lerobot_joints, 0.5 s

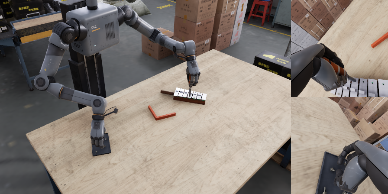R joints -5 41 -27 105 -6 -77 91, 477 -375 23, 3 -2 -100, 59 -80 4, 3, tips 17 33 108, 25 60 109, 6 44 75, -13 40 66. L joints 19 47 -20 103 52 -65 -1, 601 267 152, -2 2 -100, -87 50 2, 21, tips 17 -27 123, 25 -63 125, 6 -65 124, -14 -43 56. Torso joints 703. Base. Camera 1245 -892 991, -53 60 -59, 75 66 -1
{"right_j1.pos": -5.5, "right_j2.pos": 41.1, "right_j3.pos": -26.8, "right_j4.pos": 104.8, "right_j5.pos": -6.2, "right_j6.pos": -76.8, "right_j7.pos": 90.8, "right_grip.pos": 3, "right_thumb_x.pos": 17.2, "right_thumb_y.pos": 32.8, "right_thumb_z.pos": 107.6, "right_index_x.pos": 25.1, "right_index_y.pos": 60.0, "right_index_z.pos": 109.3, "right_middle_x.pos": 5.6, "right_middle_y.pos": 44.0, "right_middle_z.pos": 74.9, "right_ring_x.pos": -13.1, "right_ring_y.pos": 39.9, "right_ring_z.pos": 66.3, "left_j1.pos": 18.7, "left_j2.pos": 46.6, "left_j3.pos": -19.8, "left_j4.pos": 102.7, "left_j5.pos": 51.6, "left_j6.pos": -65.2, "left_j7.pos": -1.2, "left_grip.pos": 22, "left_thumb_x.pos": 16.7, "left_thumb_y.pos": -26.8, "left_thumb_z.pos": 123.2, "left_index_x.pos": 25.0, "left_index_y.pos": -63.2, "left_index_z.pos": 124.7, "left_middle_x.pos": 5.6, "left_middle_y.pos": -65.2, "left_middle_z.pos": 124.2, "left_ring_x.pos": -13.6, "left_ring_y.pos": -42.7, "left_ring_z.pos": 56.2, "t1.pos": 702.7, "forward.pos": 0.0, "left.pos": 0.0, "turn_left.pos": 0.0}

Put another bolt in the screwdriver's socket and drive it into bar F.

{"right_j1.pos": -5.5, "right_j2.pos": 41.1, "right_j3.pos": -26.8, "right_j4.pos": 104.9, "right_j5.pos": -6.2, "right_j6.pos": -76.8, "right_j7.pos": 90.8, "right_grip.pos": 3, "right_thumb_x.pos": 17.2, "right_thumb_y.pos": 32.8, "right_thumb_z.pos": 108.0, "right_index_x.pos": 25.4, "right_index_y.pos": 60.0, "right_index_z.pos": 109.3, "right_middle_x.pos": 5.6, "right_middle_y.pos": 44.1, "right_middle_z.pos": 74.3, "right_ring_x.pos": -13.3, "right_ring_y.pos": 39.9, "right_ring_z.pos": 65.7, "left_j1.pos": 18.6, "left_j2.pos": 46.9, "left_j3.pos": -19.5, "left_j4.pos": 103.1, "left_j5.pos": 51.9, "left_j6.pos": -65.6, "left_j7.pos": -1.0, "left_grip.pos": 6, "left_thumb_x.pos": 21.0, "left_thumb_y.pos": -59.8, "left_thumb_z.pos": 109.8, "left_index_x.pos": 23.9, "left_index_y.pos": -47.8, "left_index_z.pos": 119.5, "left_middle_x.pos": 5.6, "left_middle_y.pos": -49.3, "left_middle_z.pos": 117.1, "left_ring_x.pos": -13.4, "left_ring_y.pos": -42.3, "left_ring_z.pos": 56.3, "t1.pos": 702.5, "forward.pos": 0.0, "left.pos": 0.0, "turn_left.pos": 0.0}
